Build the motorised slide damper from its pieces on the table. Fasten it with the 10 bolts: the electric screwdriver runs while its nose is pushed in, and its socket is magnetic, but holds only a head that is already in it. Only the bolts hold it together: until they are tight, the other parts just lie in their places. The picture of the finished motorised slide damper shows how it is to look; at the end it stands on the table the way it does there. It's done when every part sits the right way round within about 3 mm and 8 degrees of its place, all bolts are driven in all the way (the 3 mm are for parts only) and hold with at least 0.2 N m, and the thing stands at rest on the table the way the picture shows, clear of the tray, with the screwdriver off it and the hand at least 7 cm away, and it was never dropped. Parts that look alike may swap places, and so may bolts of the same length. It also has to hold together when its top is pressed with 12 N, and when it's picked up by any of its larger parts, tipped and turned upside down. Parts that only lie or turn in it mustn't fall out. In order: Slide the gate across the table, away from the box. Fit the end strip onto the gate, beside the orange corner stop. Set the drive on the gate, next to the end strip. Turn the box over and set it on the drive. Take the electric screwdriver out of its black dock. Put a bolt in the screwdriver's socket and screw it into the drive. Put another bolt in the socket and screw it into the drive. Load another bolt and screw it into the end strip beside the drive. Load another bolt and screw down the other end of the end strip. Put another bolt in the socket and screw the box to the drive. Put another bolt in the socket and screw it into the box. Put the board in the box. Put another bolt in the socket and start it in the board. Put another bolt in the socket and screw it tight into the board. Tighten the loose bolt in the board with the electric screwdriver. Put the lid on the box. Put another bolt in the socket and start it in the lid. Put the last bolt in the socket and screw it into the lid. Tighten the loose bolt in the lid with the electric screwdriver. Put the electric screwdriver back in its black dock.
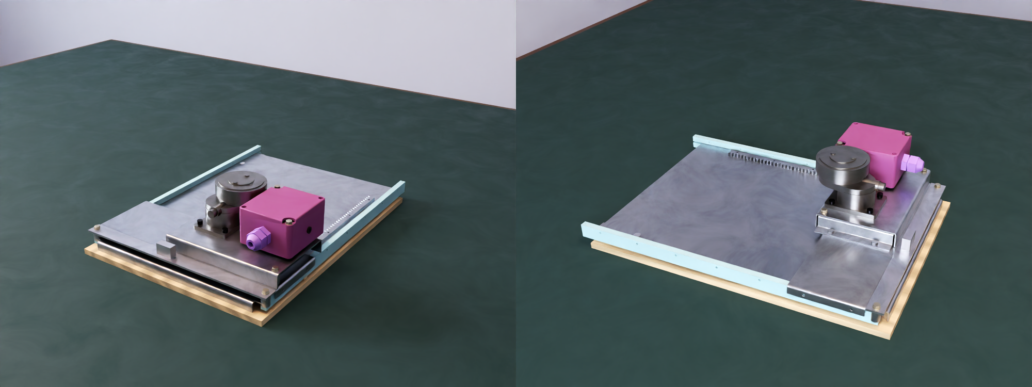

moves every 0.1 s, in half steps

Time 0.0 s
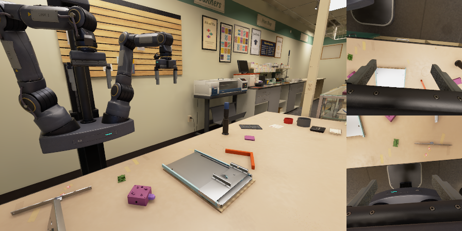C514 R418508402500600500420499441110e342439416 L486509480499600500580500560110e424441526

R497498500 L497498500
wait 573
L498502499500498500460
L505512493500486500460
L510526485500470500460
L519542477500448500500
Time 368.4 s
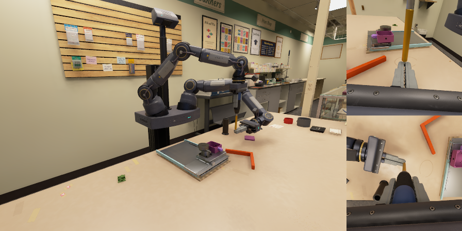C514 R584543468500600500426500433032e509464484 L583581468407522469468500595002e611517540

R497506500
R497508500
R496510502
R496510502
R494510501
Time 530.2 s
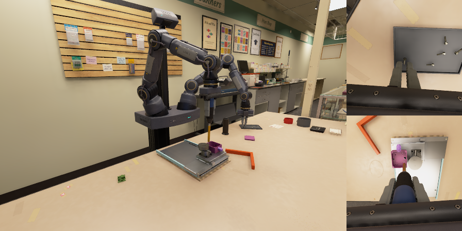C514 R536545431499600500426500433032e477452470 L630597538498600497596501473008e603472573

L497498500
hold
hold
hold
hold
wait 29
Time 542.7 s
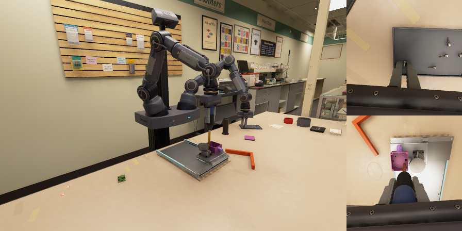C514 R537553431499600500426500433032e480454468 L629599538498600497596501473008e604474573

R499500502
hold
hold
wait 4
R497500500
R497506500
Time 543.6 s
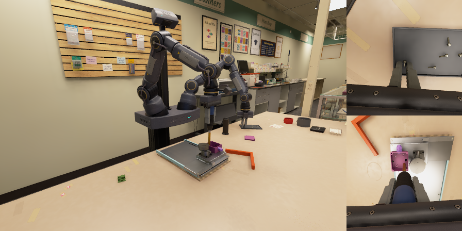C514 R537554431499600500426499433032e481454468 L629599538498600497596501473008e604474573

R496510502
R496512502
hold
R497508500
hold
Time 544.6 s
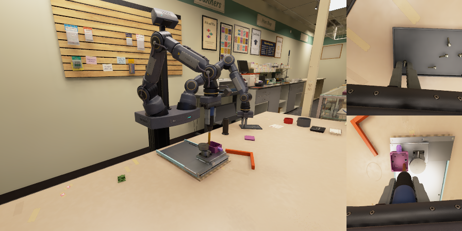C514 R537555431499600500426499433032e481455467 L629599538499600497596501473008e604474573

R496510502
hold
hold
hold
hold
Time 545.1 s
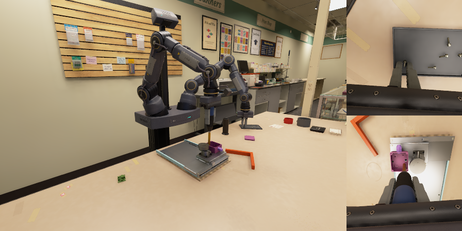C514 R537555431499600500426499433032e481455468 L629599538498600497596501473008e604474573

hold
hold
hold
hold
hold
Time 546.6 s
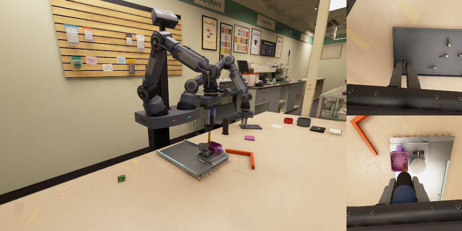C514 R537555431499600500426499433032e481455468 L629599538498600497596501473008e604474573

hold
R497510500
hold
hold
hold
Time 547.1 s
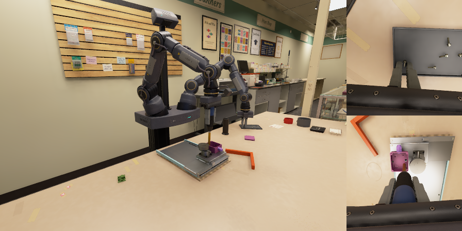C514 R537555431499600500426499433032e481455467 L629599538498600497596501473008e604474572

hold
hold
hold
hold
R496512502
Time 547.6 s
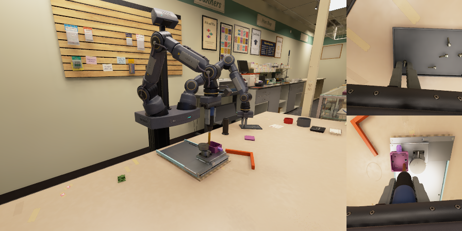C514 R537555431499600500426499433032e481455467 L629599538498600497596501473008e604474573

hold
R496510502
hold
hold
hold
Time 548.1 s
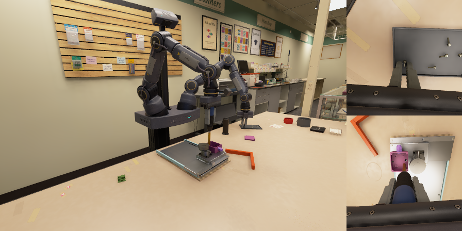C514 R537555431499600500426499433032e481455468 L629599538498600497596501473008e604474573

R497512500
hold
hold
hold
hold
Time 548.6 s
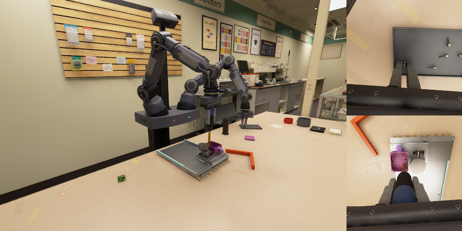C514 R537555431499600500426499433032e481455467 L629599538499600497596501473008e604474573

hold
hold
hold
R496510502
R497500500
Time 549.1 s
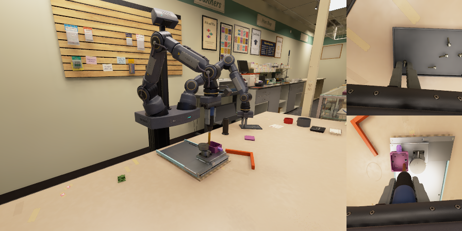C514 R537555431499600500426499433032e481455467 L629599538498600497596501473008e604474573

R497492500
hold
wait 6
R497498500
R497496500
R499494502
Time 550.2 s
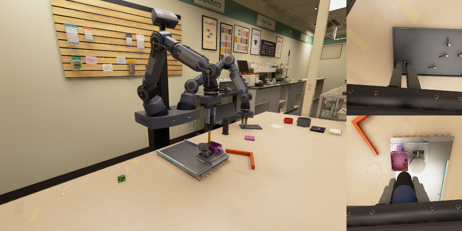C514 R537554431499600500426500433032e481454468 L629599538498600497596501473008e604474573

hold
hold
R497496500
hold
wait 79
R497498500
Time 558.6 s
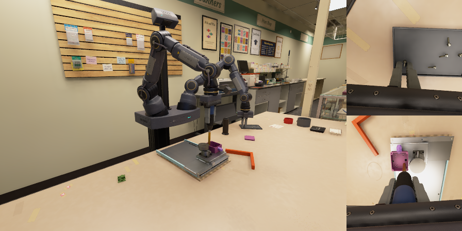C514 R537553431499600500426500433032e480454468 L629599538498600497596501473008e604474573

R497500500
R497502500
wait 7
R497502500
R497506500
R497508500
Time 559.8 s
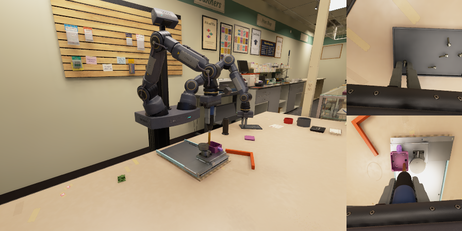C514 R537554431499600500426500433032e481454468 L629599538499600497596501473008e604474573

R497508500
R497508500
hold
R497508500
hold
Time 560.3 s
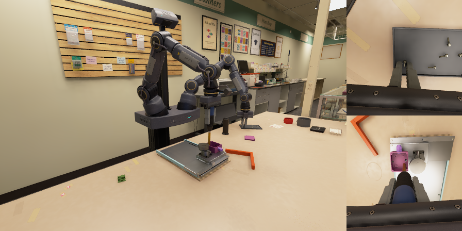C514 R537554431499600500426499433032e481455467 L629599538499600497596501473008e604474573

R497508500
R497510500
hold
hold
hold
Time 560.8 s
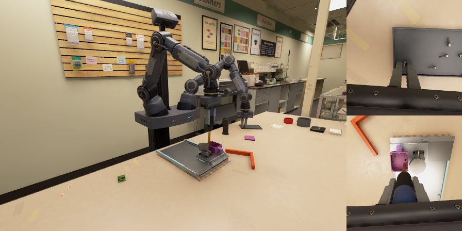C514 R537555431499600500426499433032e481455467 L629599538499600497596501473008e604474573

hold
hold
R497510500
hold
hold
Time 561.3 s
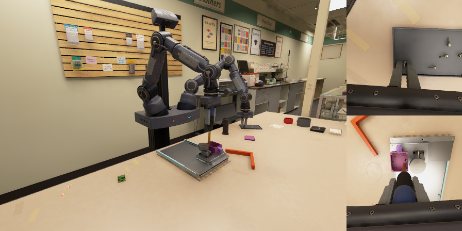C514 R537555431499600500426499433032e481455467 L629599538499600497596501473008e604474572

hold
hold
hold
R497508500
hold
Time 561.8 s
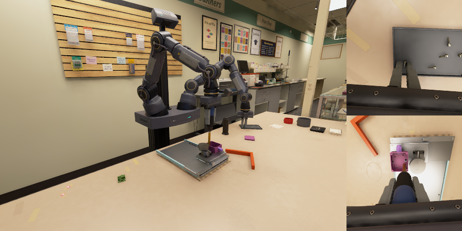C514 R537555431499600500426499433032e481455467 L629599538498600497596501473008e604474573

hold
R497510500
hold
hold
hold
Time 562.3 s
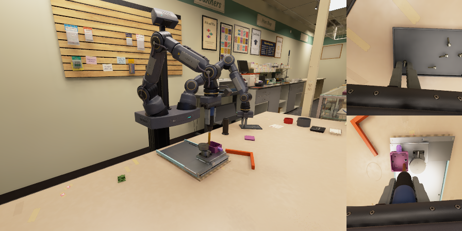C514 R537555431499600500426499433032e481455467 L629599538499600497596501473008e604474573

hold
hold
hold
hold
R497508500
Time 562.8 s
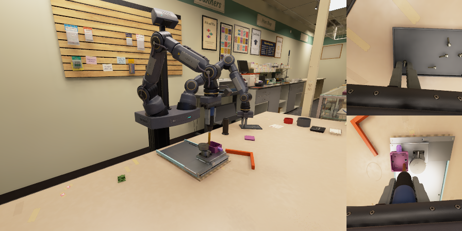C514 R537555431499600500426499433032e481455467 L629599538498600497596501473008e604474573

hold
R497510500
hold
hold
hold
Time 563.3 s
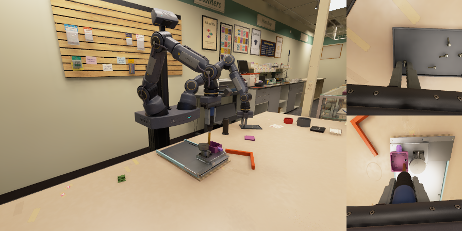C514 R537555431499600500426499433032e481455467 L629599538499600497596501473008e604474573

hold
hold
hold
hold
hold
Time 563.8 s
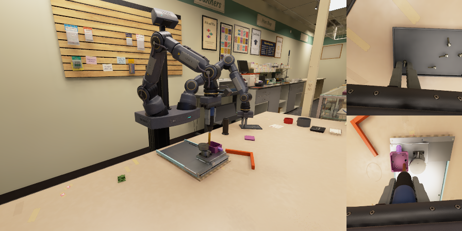C514 R537555431499600500426499433032e481455467 L629599538498600497596501473008e604474573

hold
hold
hold
R496510502
hold
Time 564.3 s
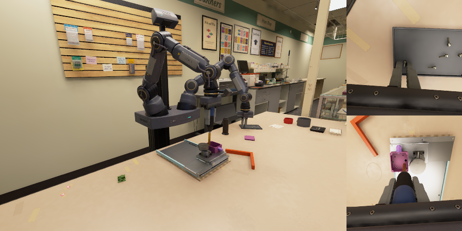C514 R537555431499600500426499433032e481455467 L629599538498600497596501473008e604474573

hold
hold
hold
hold
hold
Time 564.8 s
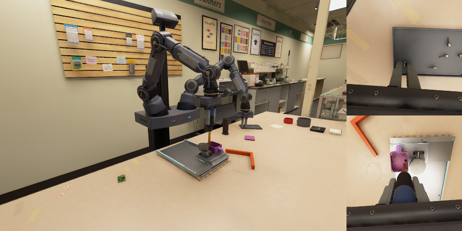C514 R537555431499600500426499433032e481455467 L629599538498600497596501473008e604474573

hold
hold
R497510500
hold
hold
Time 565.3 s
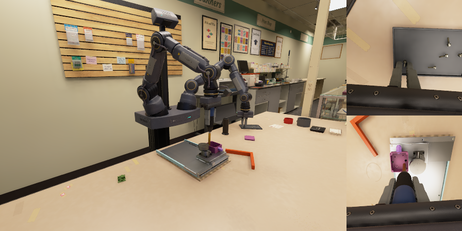C514 R537555431499600500426499433032e481455467 L629599538498600497596501473008e604474573

hold
hold
hold
R497510500
hold
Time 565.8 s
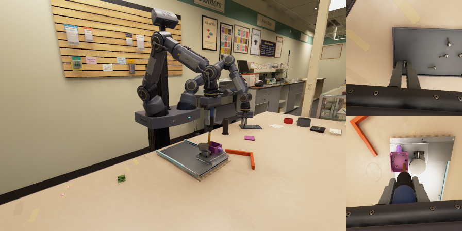C514 R537555431499600500426499433032e481455467 L629599538498600497596501473008e604474573

hold
hold
R496510502
hold
hold
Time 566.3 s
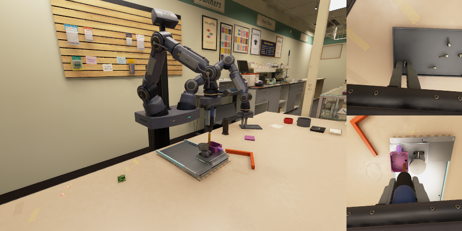C514 R537556431499600500426499433032e481455467 L629599538498600497596501473008e604474573

hold
hold
hold
hold
hold
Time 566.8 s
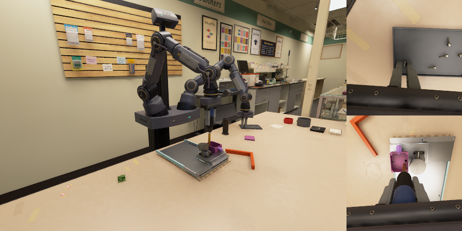C514 R537556431499600500426499433032e481455467 L629599538498600497596501473008e604474573

hold
R497510500
hold
hold
hold
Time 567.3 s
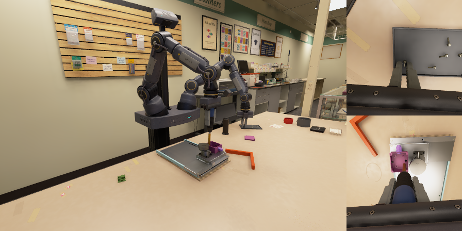C514 R537556431499600500426499433032e482455467 L629599538499600497596501473008e604474573

hold
R497510500
hold
hold
hold
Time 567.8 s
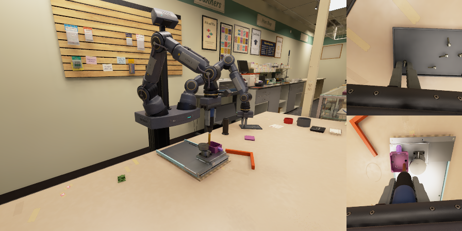C514 R537556431499600500426499433032e482455467 L629599538498600497596501473008e604474573

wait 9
L497500500
L498502499
R497498500 L497498500
hold
hold
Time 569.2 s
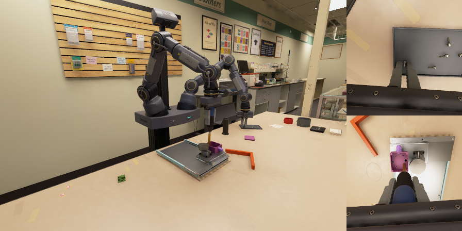C514 R537555431499600500426499433032e481455467 L629599538499600497596501473008e604474572

hold
hold
hold
hold
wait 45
L498498499500500500491
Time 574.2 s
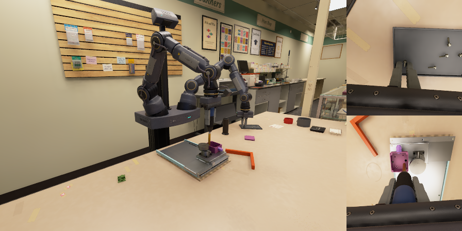C514 R537555431499600500426499433032e481455467 L629599538498600497596501473008e604474573

hold
hold
hold
hold
hold
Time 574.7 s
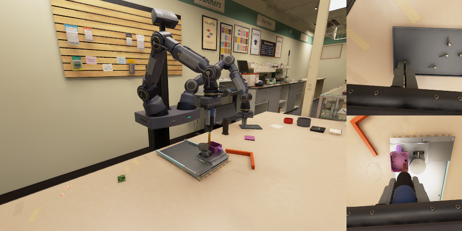C514 R537555431499600500426499433032e481455467 L629599538498600497596501473002e604474572

R497498500 L498490499
R499488502 L496474495500496500500
R499476502 L487458483503482500500
R499458502 L472452463510460500500
R502448504 L459454444514442500500
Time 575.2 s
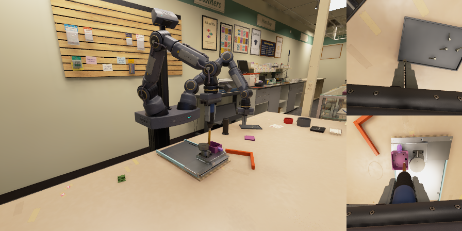C514 R537550431499600500426500433032e480453468 L626591533499600501600501492002e600468569

R510444507 L453460432519432501500
R521446515 L451468428522430503500
R530454527 L451478428526432509500
R540466536 L452486433525436513500
R550476540 L453494439526440516500
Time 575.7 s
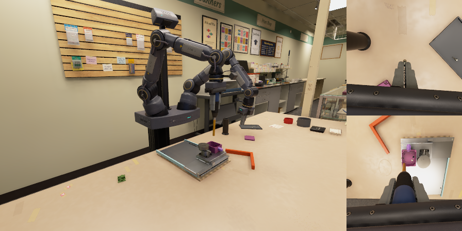C514 R545539437499600500426500433032e481451473 L614585514486597519586502551002e594467548

R555482544 L452498443526444519500
R555490547 L454498445524448522500
R555494547 L457496447521450525500
R555496547 L458496448519452528500
R557496548 L460494447518454530500
